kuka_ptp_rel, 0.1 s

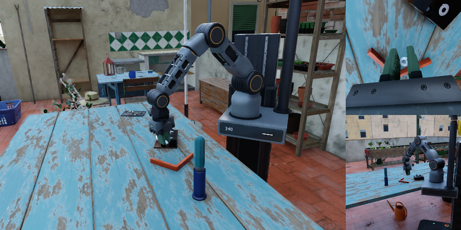R joints 36 39 100 -5 48 -97, 419 -269 839, -15 3 -99, -90 42 15, 16. Torso joints 472. Base. Camera 1260 194 1277, -85 -42 -32, -44 90 -3

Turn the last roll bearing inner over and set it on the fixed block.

PTP_REL {A1 -1.04, A2 -0.87, A3 1.62, A4 -5.22, A5 -0.45, A6 6.28}
GRIP(8.9)
